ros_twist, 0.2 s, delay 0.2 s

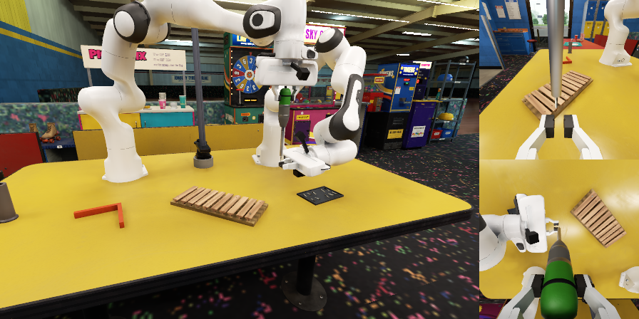R 459 196 364, 0 -1 -100, 0 -100 1, 36. L 458 209 134, 0 -99 -11, -100 0 0, 11. Camera 1155 -174 401, -91 29 -30, 30 95 1

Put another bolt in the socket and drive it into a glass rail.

right_twist: {linear: {x: 0.000, y: 0.000, z: 0.010}, angular: {x: 0.00, y: 0.00, z: 0.00}}
right_gripper: {position: 0.000}
left_twist: {linear: {x: -0.005, y: 0.073, z: -0.006}, angular: {x: 0.06, y: 0.01, z: -0.05}}
left_gripper: {position: 0.011}
